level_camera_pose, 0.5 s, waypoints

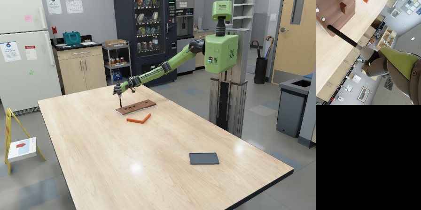R -381 612 1732, -100 5 -6, 6 3 -100, 0, tips 35 64 103, 20 38 67, 6 38 67, -10 36 60. Base. Camera 778, -2 40 92, 100 4 0
R405653683400505494506503400000t500500500i500500500m500500500r500500500 B500500500

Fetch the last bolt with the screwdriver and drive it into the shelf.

R405653682400503494506503400000t500501499i501507492m499510494r499508495
